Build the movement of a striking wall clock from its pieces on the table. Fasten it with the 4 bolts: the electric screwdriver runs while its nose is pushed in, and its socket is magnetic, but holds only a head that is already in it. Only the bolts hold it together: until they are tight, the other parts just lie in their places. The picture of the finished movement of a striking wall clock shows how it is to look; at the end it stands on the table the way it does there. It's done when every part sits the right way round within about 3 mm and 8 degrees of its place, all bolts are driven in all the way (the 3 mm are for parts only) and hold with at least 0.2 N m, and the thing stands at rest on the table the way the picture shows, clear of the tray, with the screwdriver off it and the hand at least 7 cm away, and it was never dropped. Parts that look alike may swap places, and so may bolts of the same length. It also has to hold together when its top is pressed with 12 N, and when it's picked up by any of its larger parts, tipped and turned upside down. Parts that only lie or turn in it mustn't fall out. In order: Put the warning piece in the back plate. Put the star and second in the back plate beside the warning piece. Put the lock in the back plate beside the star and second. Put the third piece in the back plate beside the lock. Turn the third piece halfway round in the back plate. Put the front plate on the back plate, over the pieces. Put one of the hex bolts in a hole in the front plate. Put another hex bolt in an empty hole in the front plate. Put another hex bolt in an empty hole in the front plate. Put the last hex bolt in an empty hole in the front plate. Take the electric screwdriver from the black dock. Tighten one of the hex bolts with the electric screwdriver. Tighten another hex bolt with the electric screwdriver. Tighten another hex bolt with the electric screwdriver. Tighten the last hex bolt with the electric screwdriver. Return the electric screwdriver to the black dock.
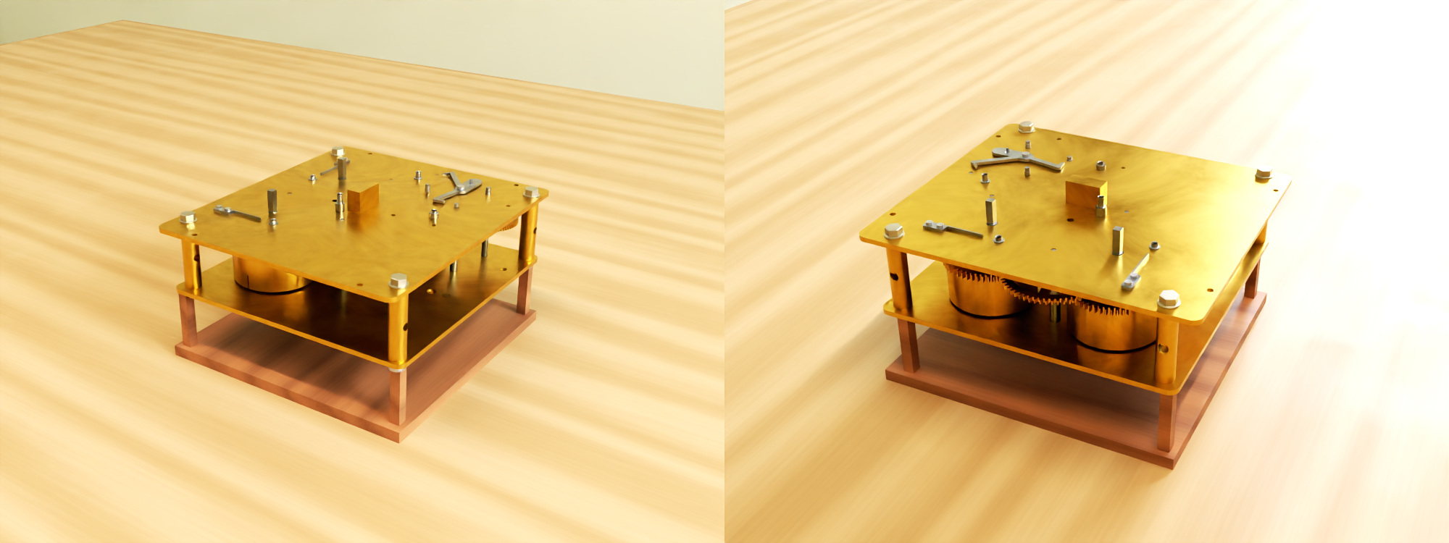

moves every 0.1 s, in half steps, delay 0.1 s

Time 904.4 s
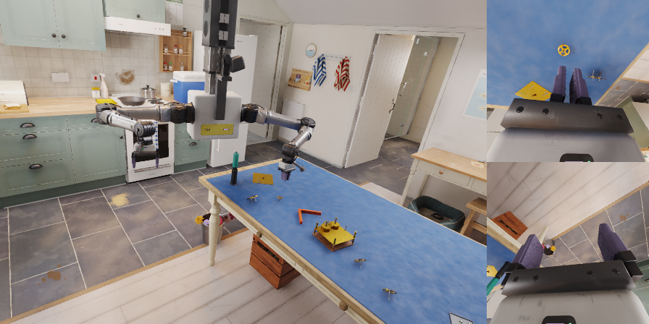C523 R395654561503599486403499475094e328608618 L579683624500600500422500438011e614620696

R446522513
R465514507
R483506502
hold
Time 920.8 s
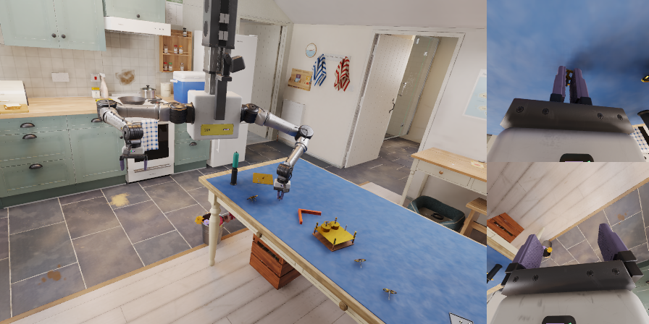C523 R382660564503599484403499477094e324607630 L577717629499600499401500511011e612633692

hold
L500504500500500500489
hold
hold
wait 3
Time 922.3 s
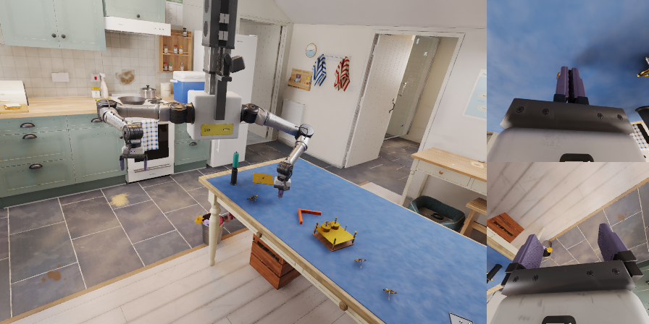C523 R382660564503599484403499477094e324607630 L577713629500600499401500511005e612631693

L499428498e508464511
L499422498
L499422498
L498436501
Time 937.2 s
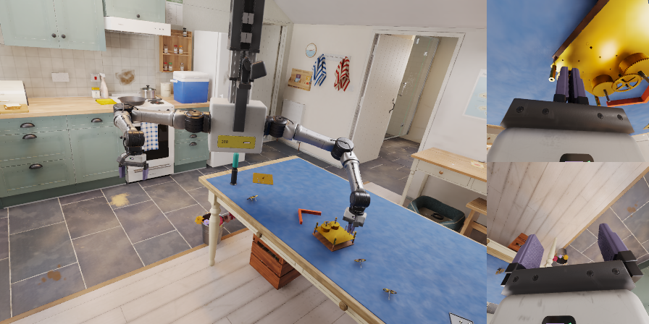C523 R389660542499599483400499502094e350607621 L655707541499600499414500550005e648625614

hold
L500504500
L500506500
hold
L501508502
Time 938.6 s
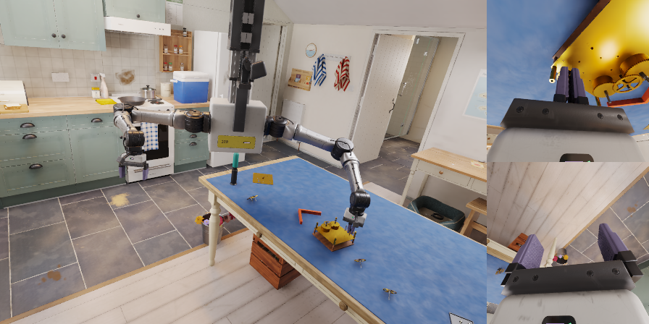C523 R389660542499599483400499502094e350607621 L655707541499600499414500550005e648625614

L501502502
L501504502
L500504500
L500504500
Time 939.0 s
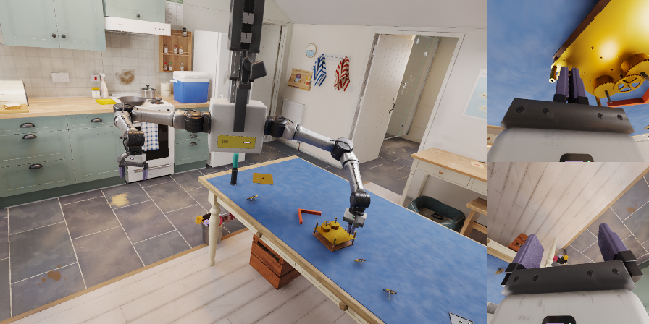C523 R389660542499599483400499502094e350607621 L655707541499600499414500550005e648625614

hold
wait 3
L499500498500500500514
L499500498500500500504
hold
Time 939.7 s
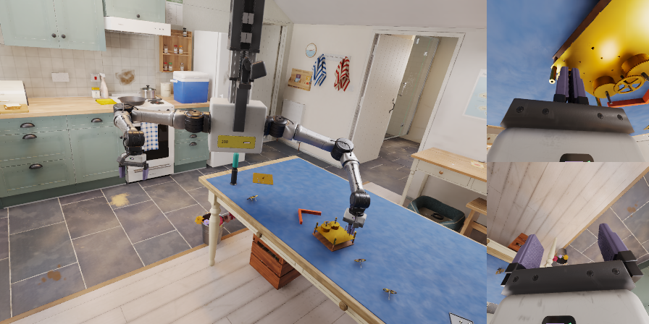C523 R389660542499599483400499502094e350607621 L655708541500600500414500550005e648625613

hold
hold
hold
hold
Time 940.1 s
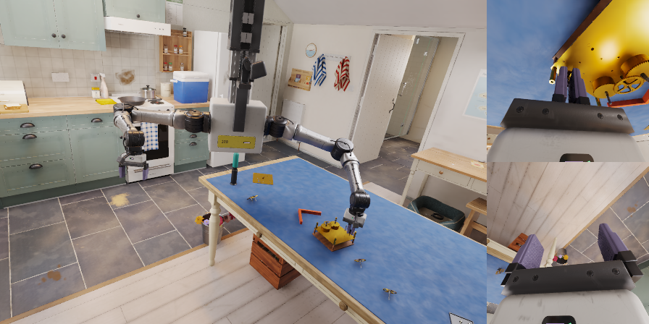C523 R389660542499599483400499502094e350607621 L655708541499600499414500550007e648625613

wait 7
L501498502
hold
L500498500
L499498498
L499498498500500500504
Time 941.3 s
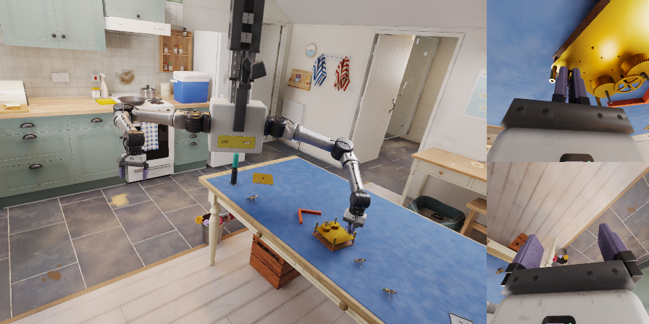C523 R389660542499599483400499502094e350607621 L655707541499600499414500550007e648625614

hold
hold
hold
hold
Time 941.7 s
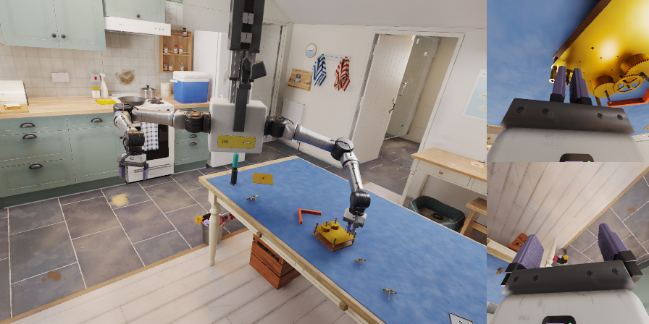C523 R389660542499599483400499502094e350607621 L655707541499600499414500550011e648625613

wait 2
L500494500
L500484500
L500474500
L502464499
L502450499
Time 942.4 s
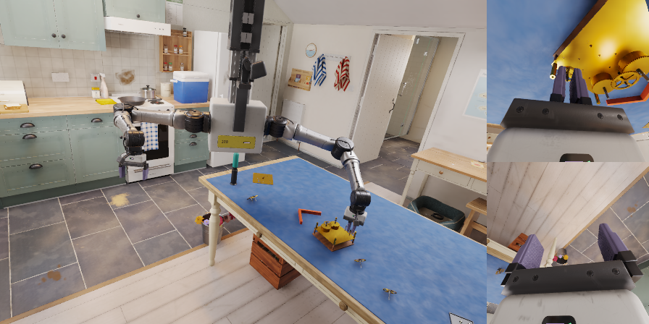C523 R389660542499599483400499502094e350607621 L655704541499600500414500550011e649624614

L502436499e507470514
L502434499
L501438497
L499454498
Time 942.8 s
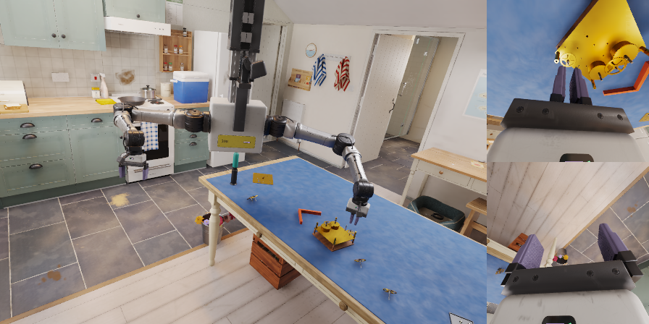C523 R389660542499599483400499502094e350606621 L655692541500600499414500550011e650619617

L498470501
L498486501
hold
L500500500
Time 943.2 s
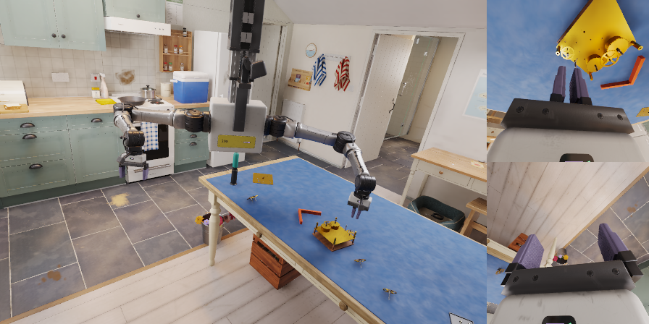C523 R389660542499599483400499502094e350606621 L655684540500600499414500550011e651617619

hold
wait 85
B499499499
B494497495
B486493488
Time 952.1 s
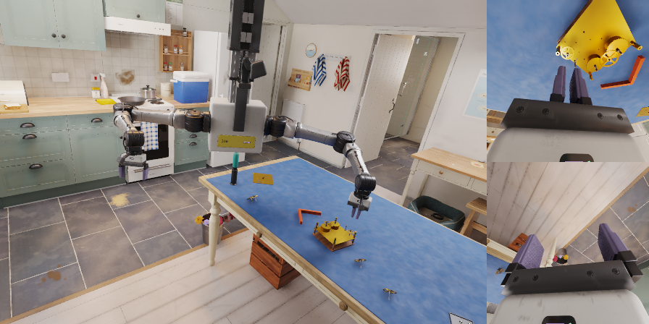C523 R389660542499599483400499503094e350606621 L654684540500600499414500551011e651617619

B478487481
B470482474
B463478468
B457473463
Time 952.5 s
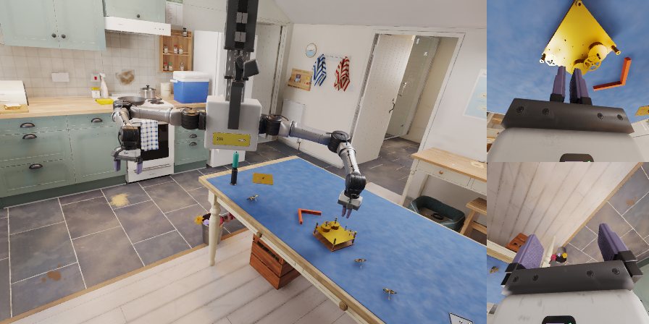C523 R373660563497599484401499510094e340606645 L637684540499600500418500557011e639617619

B452468458
B450464454
B448460452
B447456450
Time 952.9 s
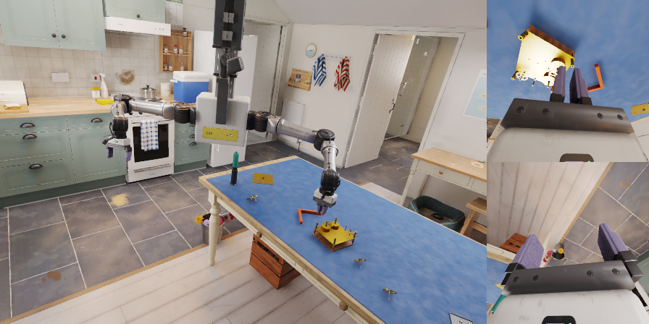C523 R345660600495599484403499524094e324606686 L604684542499600500426500568011e617617620

B448454449
B451453450
B455452452
B458453454
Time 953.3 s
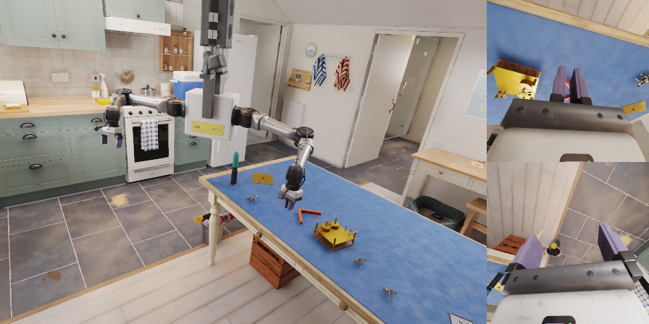C523 R320660639493599485407499536094e312606721 L570684548499600500436500577011e596617622

B463456457
B469460462
B474464467
B480470473
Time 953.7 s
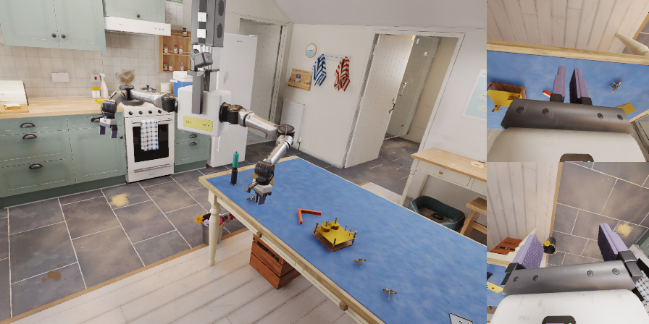C523 R300660676491599486412499547094e301606760 L535684554499600500446500584011e570617625

B485477480
B490485486
B496493493
hold
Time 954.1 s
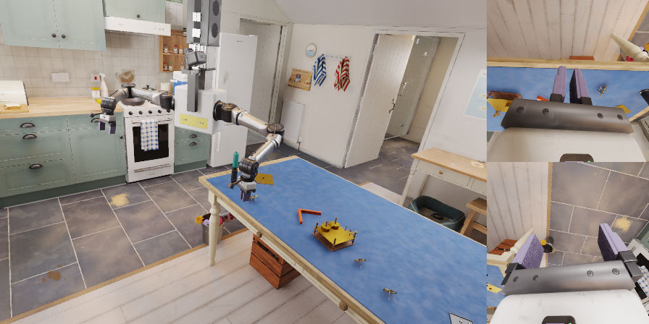C523 R291660693491599486415499552094e297606780 L520685558499600500451500587011e556617627

hold
hold
hold
hold
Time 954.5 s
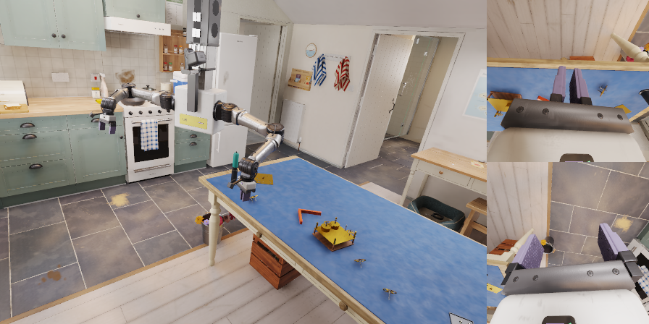C523 R291660692491599486415499552094e297606780 L520684557499600500451500587011e556617627

hold
hold
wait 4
L502504512504500500500
L506512529513500500500
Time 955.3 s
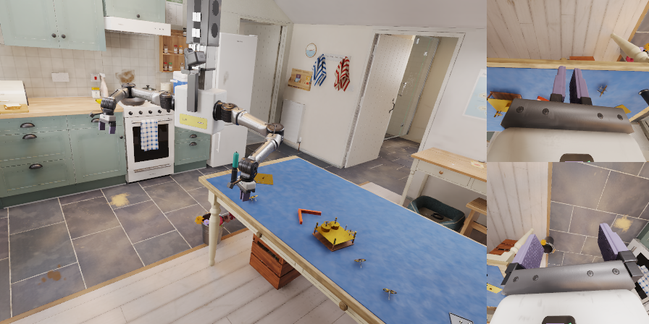C523 R291660692490599486415499552094e297606780 L520684558499600500451500587011e556617627

L512522548523500501500
L518528565530498502500
L521530575535498502500
L522530576536500504500
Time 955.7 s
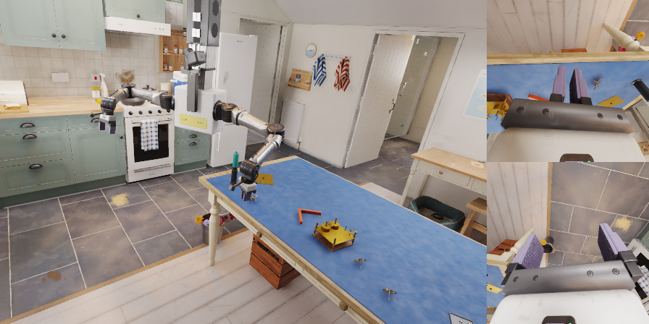C523 R291660692490599486415499552094e297606780 L522688567498599515450486586011e557618629

L521530575538500503500
L524530576538498503500
L524532576538498503500
L523532578537500501500
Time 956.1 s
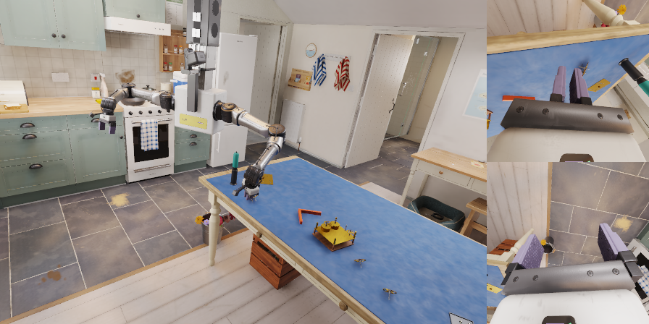C523 R291660692490599486415499552094e297606780 L527696586495589544450459577011e560620632

L521530575537500501500
L520528573536498504500e498510501
Re500500500 L517528563530498502500
L514526552523500501500
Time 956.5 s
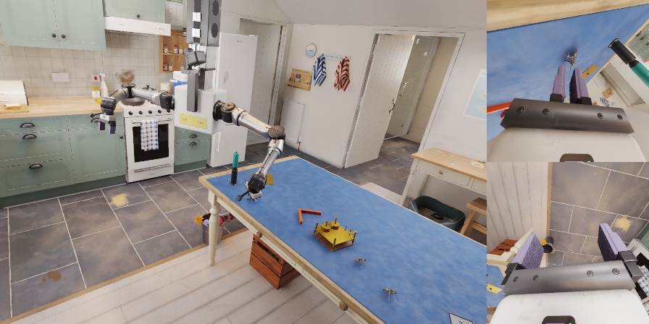C523 R291660692490599486415499552094e297606780 L531702600494576564451441565011e560622633

L507526544
L503522537504500500500
L501524531
L497522524
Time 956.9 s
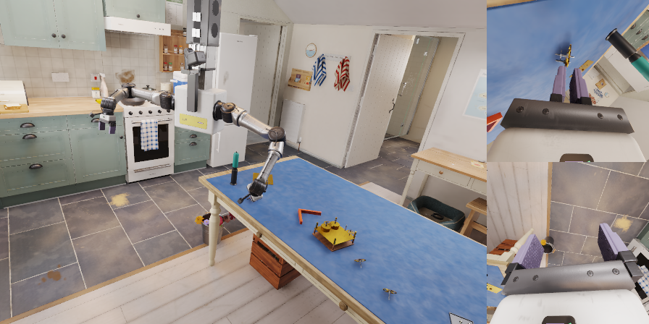C523 R291660692491599486415499552094e297606780 L533707610493569572451434558011e561625635

L497514515
hold
hold
hold
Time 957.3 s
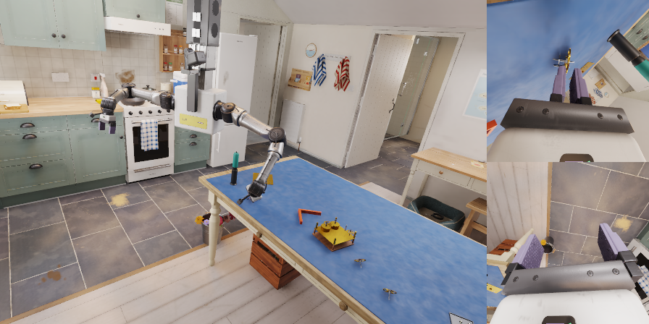C523 R291660692490599486415499552094e297606780 L533710614494568573451434558011e562625636

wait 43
L500504504
L500510513
L500516521
L499518523
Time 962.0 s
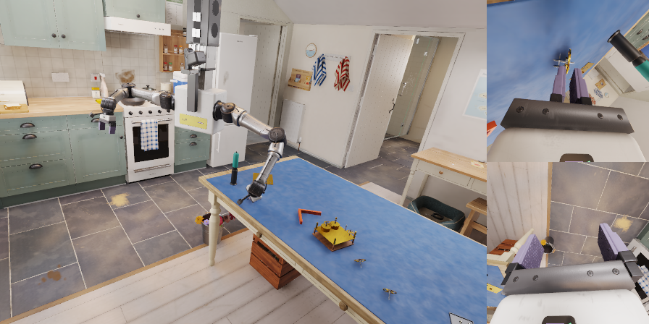C523 R291660692490599486415499552094e297606780 L533711615493569572451434558011e562625636

L499514519
L500510513
L501510511
L501510511
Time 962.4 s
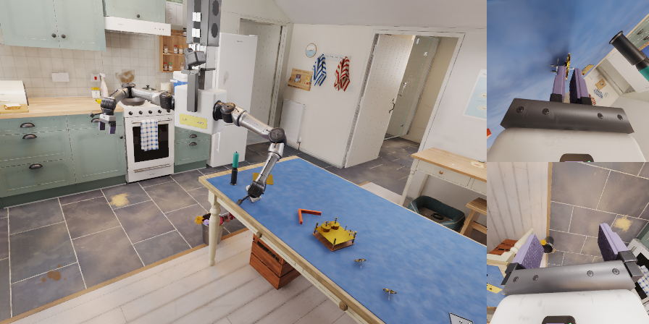C523 R291660692490599486415499552094e297606780 L533714619493569573451434558011e562626637

L499506507
hold
L500500500
hold
hold
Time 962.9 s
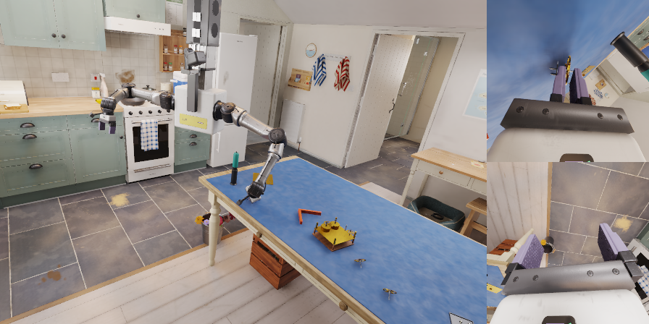C523 R291660692490599486415499552094e297606780 L533716620493569573451434558011e562626637

L500500500500500500489
hold
hold
hold
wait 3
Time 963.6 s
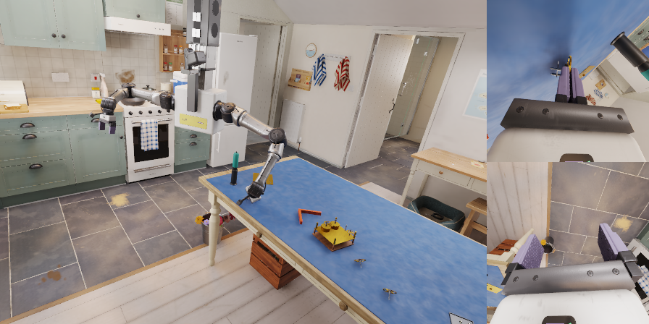C523 R291660692490599486415499552094e297606780 L533716620493569573451434558002e562626637

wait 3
L500496500
L502488499
L504482500500496500500
L513482500500486500500
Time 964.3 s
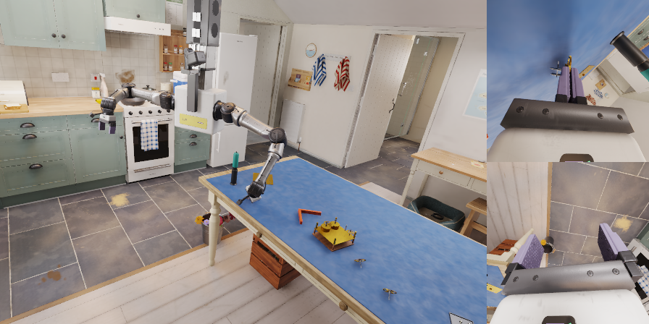C523 R291660692490599486415499552094e297606780 L533715620493569572451434558001e563626638

L522486500500476500500
L529490499500468500500
L531492499500464500500
L534494500500462500500
